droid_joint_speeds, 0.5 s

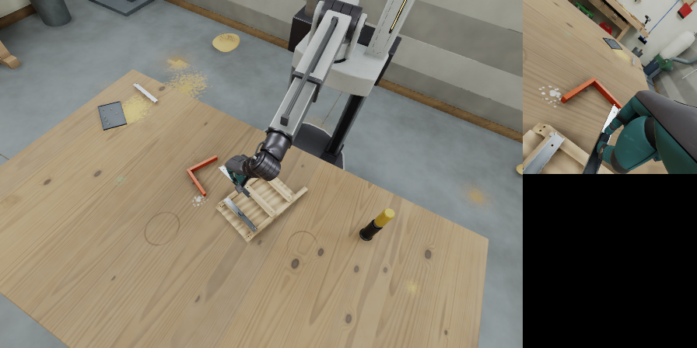R joints -6 80 186 -35 -95 113, 684 -51 89, -1 -2 -100, -28 -96 2, 0, tips 16 35 122, 16 62 122, 7 32 70, -8 28 64, -17 31 57. Torso joints 660. Base. Camera 1120 234 943, -50 -21 -84, -50 86 7

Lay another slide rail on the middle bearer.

[-0.24, -0.07, 0.032, 0.10, -0.10, 0.27, 1.00, 0.000, 0.000, 0.000, 0.000, 0.000, 0.000, 0.000, 0.000, 0.000, 0.000, 0.000, 0.000, 0.000, 0.000, 0.000, 0.000, 0.000, 0.000, 0.000]
